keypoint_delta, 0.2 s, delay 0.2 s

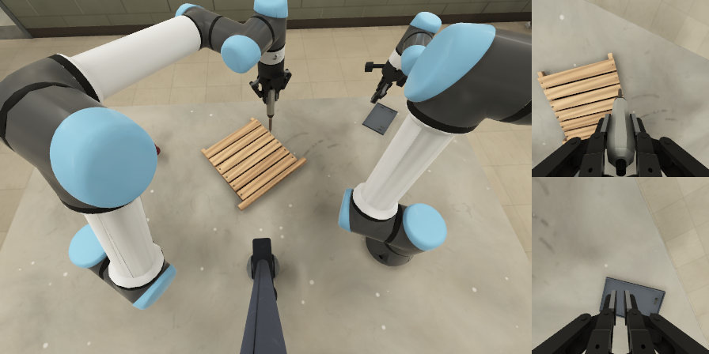R 426 724 712, -13 99 -3, 40 8 91, 10. L 16 610 603, 1 100 1, 90 -2 43, 27. Camera 844, 0 89 45, 100 0 0

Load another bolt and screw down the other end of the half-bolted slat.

R556535534524505511535501506 L500500500491501496509500504
